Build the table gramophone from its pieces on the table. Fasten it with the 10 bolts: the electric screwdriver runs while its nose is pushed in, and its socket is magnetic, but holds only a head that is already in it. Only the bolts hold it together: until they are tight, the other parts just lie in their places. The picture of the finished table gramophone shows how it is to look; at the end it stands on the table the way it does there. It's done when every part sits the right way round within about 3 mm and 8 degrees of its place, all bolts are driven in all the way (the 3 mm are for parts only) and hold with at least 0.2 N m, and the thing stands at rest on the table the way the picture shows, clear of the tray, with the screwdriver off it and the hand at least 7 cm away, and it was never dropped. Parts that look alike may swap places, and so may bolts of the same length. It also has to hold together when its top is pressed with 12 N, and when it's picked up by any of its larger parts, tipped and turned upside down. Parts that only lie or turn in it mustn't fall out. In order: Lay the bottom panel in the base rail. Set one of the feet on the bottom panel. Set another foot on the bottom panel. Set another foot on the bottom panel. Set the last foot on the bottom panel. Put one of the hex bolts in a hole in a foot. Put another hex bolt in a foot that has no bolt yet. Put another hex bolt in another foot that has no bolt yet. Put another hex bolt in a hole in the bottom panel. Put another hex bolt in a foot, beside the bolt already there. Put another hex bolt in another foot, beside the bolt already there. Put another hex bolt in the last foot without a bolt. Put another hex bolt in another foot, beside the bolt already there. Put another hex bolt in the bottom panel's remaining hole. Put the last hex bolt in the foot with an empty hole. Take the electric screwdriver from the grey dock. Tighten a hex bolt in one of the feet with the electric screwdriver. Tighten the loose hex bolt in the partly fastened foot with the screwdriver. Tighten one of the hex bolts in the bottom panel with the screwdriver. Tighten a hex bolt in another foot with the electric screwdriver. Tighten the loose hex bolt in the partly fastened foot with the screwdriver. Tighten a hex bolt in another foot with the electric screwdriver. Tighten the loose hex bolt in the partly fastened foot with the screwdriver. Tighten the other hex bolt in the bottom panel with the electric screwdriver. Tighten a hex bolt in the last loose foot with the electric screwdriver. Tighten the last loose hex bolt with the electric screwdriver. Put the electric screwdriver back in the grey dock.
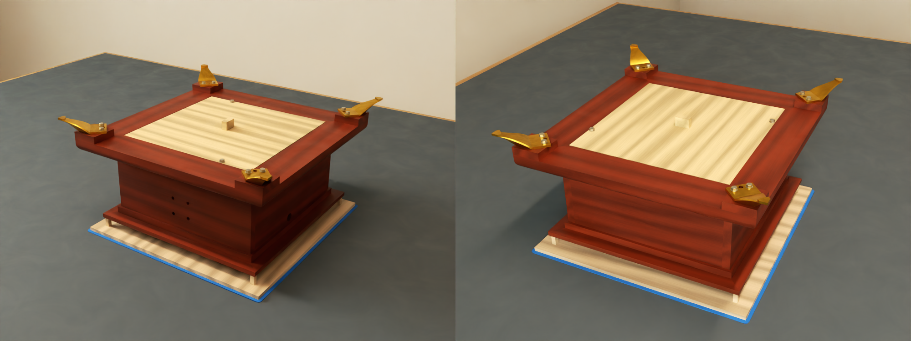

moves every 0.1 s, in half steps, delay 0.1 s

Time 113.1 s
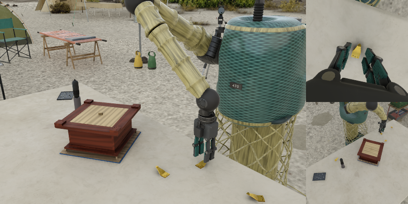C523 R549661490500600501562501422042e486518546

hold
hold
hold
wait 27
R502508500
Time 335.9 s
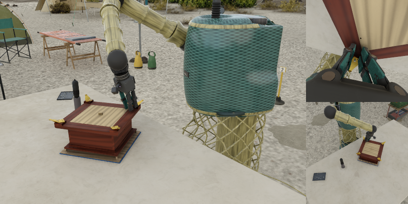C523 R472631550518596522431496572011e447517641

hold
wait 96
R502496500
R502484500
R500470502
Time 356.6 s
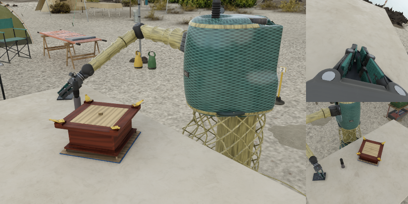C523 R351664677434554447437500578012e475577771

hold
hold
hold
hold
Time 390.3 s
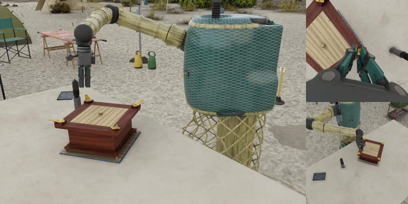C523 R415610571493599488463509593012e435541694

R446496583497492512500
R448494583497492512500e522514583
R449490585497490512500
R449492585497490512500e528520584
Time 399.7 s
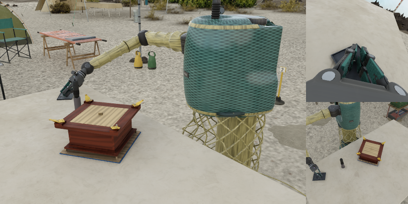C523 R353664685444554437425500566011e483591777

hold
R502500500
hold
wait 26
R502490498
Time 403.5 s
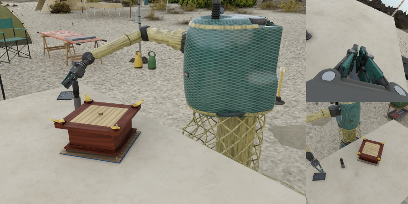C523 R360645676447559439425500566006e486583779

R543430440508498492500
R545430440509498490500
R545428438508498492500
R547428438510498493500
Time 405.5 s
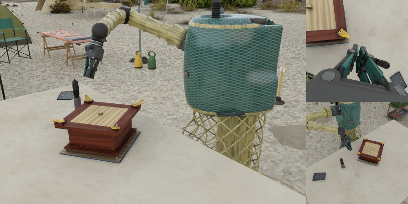C523 R417609598475591468421500562006e451547738

R562508421511498491500
R564510421513498489500e465472398
R564512417513498489500
R563514415513498491500e472478388
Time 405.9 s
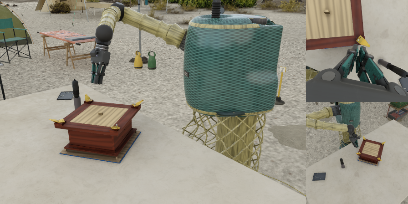C523 R431612581482595476421501561006e443540717

R560512417513498491500
R560514419511498491500e480488389
R560514419511498491500
R562514421513498491500e490494387
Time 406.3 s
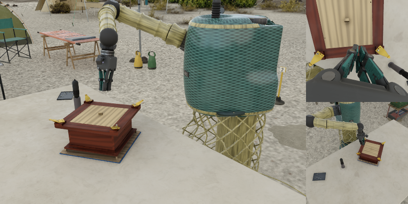C523 R443615563489598485420501560006e437536692

R562510417512498493500
R560514419510498493500e500502388
R558522425511498491500
R547534442508498492500e501520414
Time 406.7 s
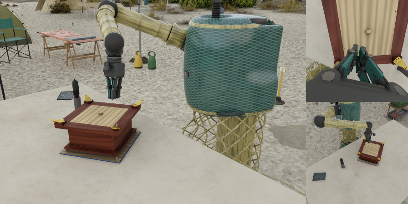C523 R456618545496600494419500559006e436534667

R534542458506498496500
R519542475502500498500
R509534490
R502520500e494516498
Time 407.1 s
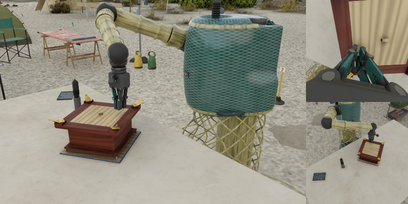C523 R462627537499600498419500558006e436538651

hold
hold
hold
hold
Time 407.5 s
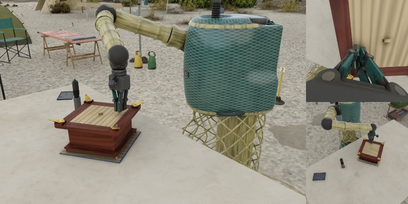C523 R462628537499600497419501558006e435540651

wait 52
R502502500
R504506504498500504500
R504510508
R504508508
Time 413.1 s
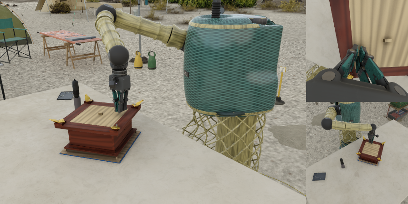C523 R463629537498600497419500558006e435539651

R502506504
R502506502
hold
R502502500
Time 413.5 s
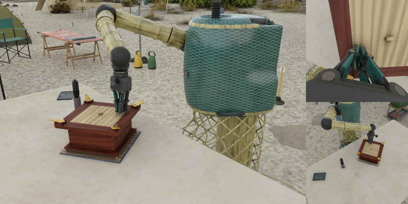C523 R463631539497600496419500558006e435540652

R502502502
hold
R500504502
R500504502504500496500
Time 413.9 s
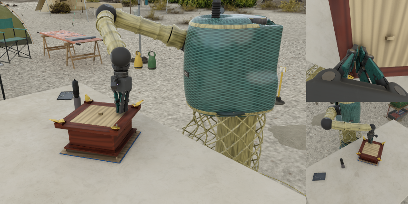C523 R463631539497600497419500558006e435539652

R500506500508500494500
R500504496510500495500
R500504496510500495500
R498504498508502494500
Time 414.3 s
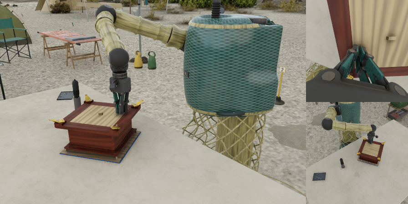C523 R463631539501600502419499558006e435540650

R498504498506502494500
hold
hold
hold
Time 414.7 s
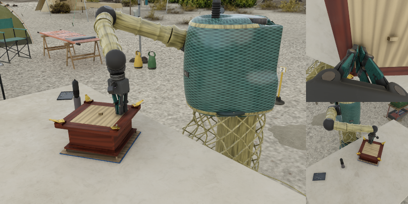C523 R463632539505600507419500559006e435541647

hold
hold
hold
hold
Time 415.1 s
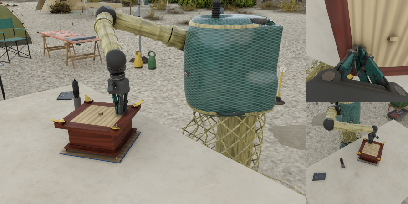C523 R463632539504600507419500559006e435541647

hold
hold
hold
hold
hold
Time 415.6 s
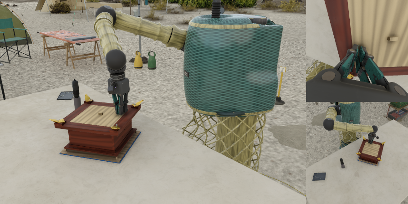C523 R463632539504600507419499559006e435541647

hold
hold
hold
hold
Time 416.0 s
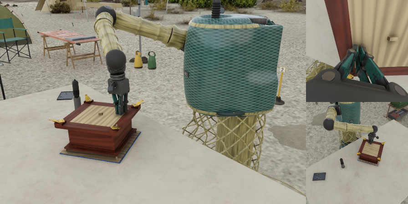C523 R463632539504600507419500559006e435541647

hold
hold
hold
hold
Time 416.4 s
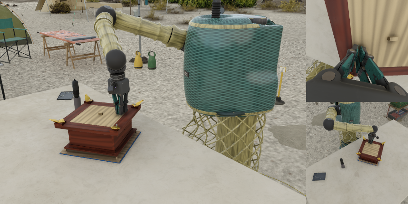C523 R463632539504600507419500559006e435541647

hold
hold
hold
hold
hold
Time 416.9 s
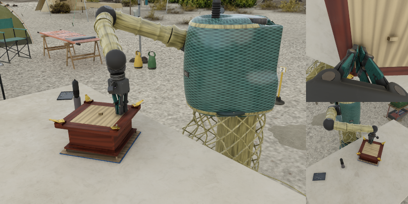C523 R463632539504600507419500559006e435541647

hold
hold
hold
hold
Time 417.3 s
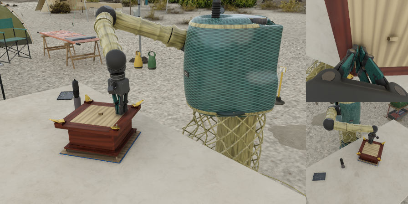C523 R463632539504600507419500559006e435541647

hold
hold
hold
hold
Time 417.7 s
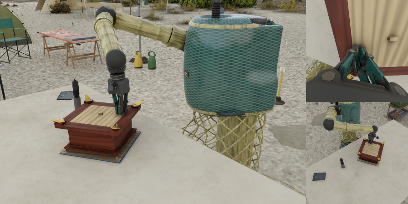C523 R463632539504600507419500559006e435541647

hold
hold
hold
hold
hold
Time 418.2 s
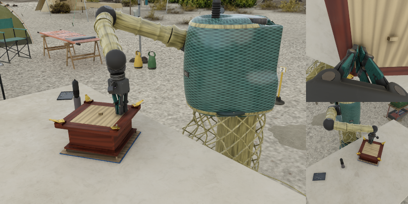C523 R463632539504600507419500559006e435541647

hold
hold
hold
hold
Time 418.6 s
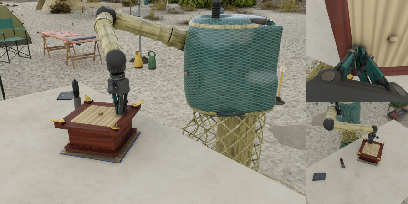C523 R463632539504600507419500559006e435541647

hold
hold
hold
hold
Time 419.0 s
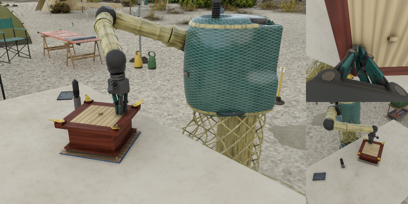C523 R463632539504600507419500559006e435541647

hold
hold
hold
hold
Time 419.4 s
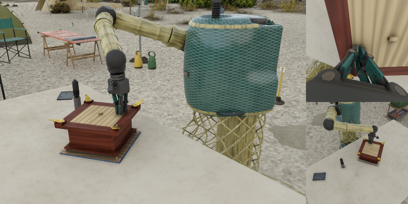C523 R463632539504600507419500559006e435541647

hold
hold
hold
hold
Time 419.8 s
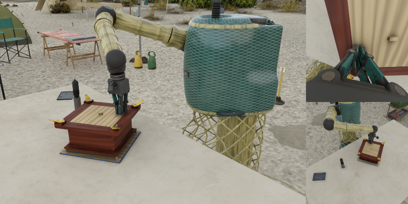C523 R463632539504600507419500559006e435541647

hold
hold
R500500500500500500515
R500500500500500500506e498508502
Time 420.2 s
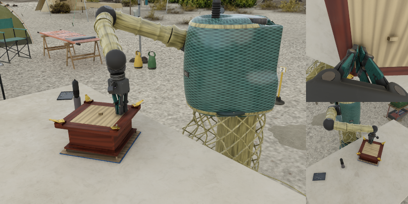C523 R463632539504600507419500559006e435541647

hold
hold
hold
hold
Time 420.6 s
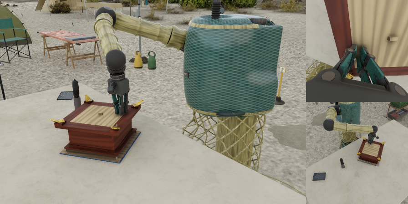C523 R463632539504600507419500559012e435542648

hold
hold
hold
hold
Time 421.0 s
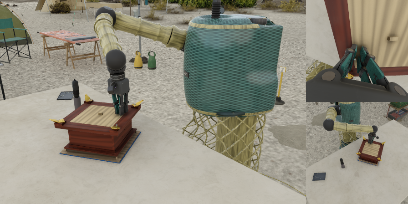C523 R463632539504600507419500559012e435542648

hold
hold
hold
hold
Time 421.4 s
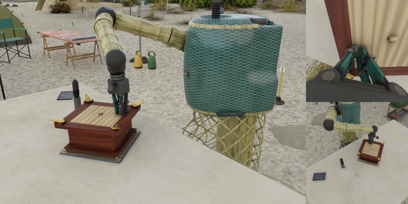C523 R463632539504600507419500559012e435542648

hold
hold
hold
hold
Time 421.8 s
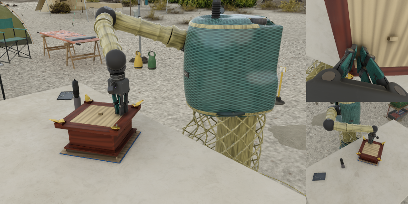C523 R463632539504600507419500559012e435542648

hold
hold
hold
hold
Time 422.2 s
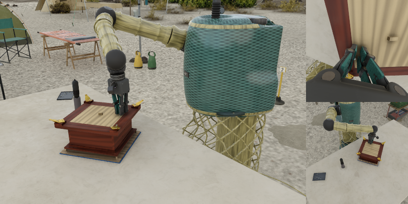C523 R463632539504600507419500559012e435542648

hold
hold
hold
hold
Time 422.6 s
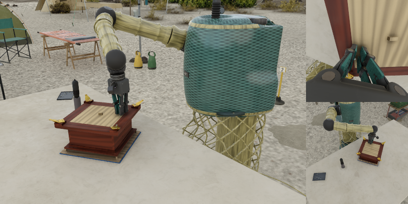C523 R463632539504600507419500559012e435542648

hold
hold
hold
hold
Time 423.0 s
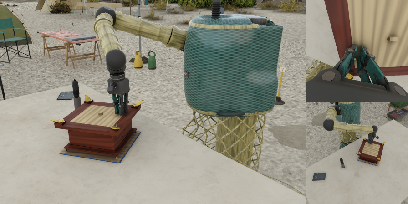C523 R463632539504600507419500559012e435542648

hold
hold
hold
hold
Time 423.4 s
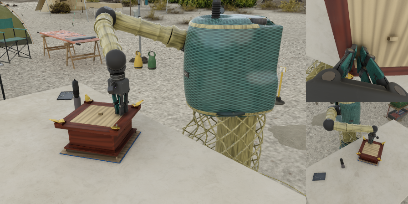C523 R463632539504600507419500559012e435542648

hold
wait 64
R500496500
R500484500
R496470504
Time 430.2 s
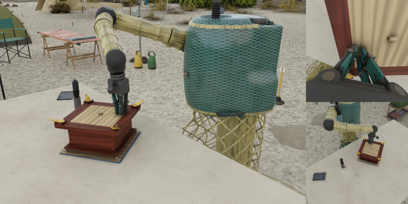C523 R463631539504600507419500559012e435542648

R489456513498500502500e503480526
R481452527496502502500
R464456542494502504500
R451464556494504504500e496482580
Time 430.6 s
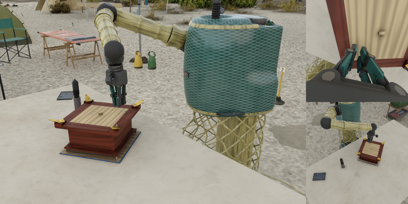C523 R460622543503600505420500559012e436538653

R442472567494504506500e495494594
R438478575492504506500
R434484583492504508500e502500608
R432486583492506508500
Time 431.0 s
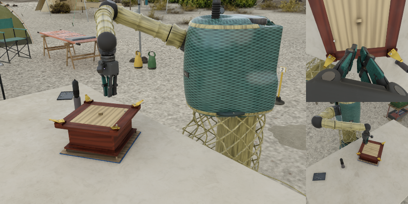C523 R447617558499600498421500562012e436535673

R430488580492506508500e508510607
R430486580492504506500
R430486580492504508500e517512601
R432484579492506508500
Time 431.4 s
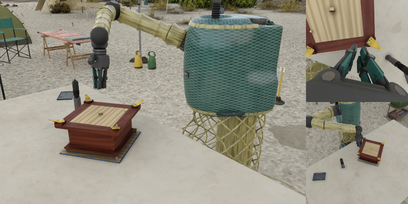C523 R432614576494599492424500564012e438537696

R434486577494506508500e521516591
R434486577494504508500
R434488577492504508500e526522585
R434488577492506508500
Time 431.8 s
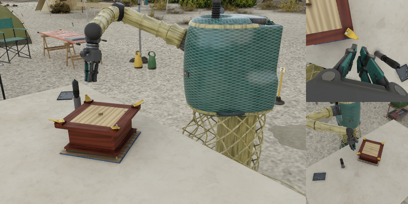C523 R418611593488598486426500567012e443540717

R432492579493506510500e530524580
R432492579493504510500
R432494581492504508500
R432496581492506508500e532530568
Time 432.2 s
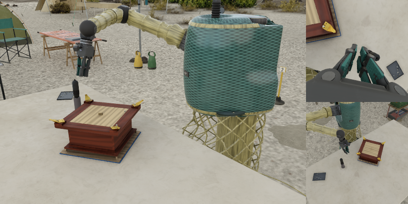C523 R403609611481596481428500570012e450545734

R430498578491506510500
R430502576491504510500
R432508579494504508500e531532552
R436514577494506508500
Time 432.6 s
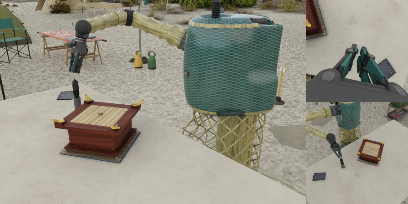C523 R388609628475593475431501572012e457551748

R438530575493506510500
R440542571493506510500e526538541
R444554569494504508500
R444562569494504508500
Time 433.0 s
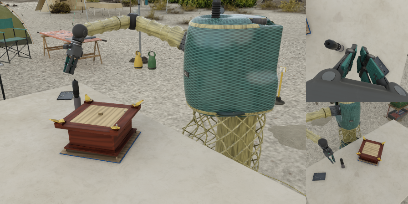C523 R375616645468591472434500575012e463559757

R443564565494504508500
R443566563494504508500
R443568561494504508500e509536517
R445568557496504508500
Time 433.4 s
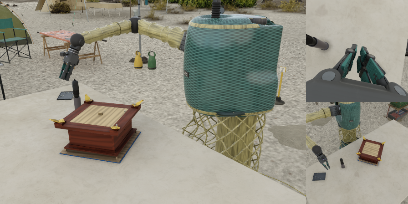C523 R363631660463587468436501576012e467566763

R447568557496504508500
R449568557493504510500
R453566556493506510500e506532508
R455562552496506508500
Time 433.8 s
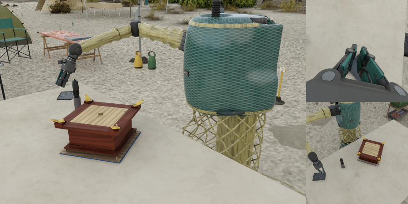C523 R351645673458584466438501578012e468572765

R462556542496504506500
R470548532
R483540519498502504500
R492528508
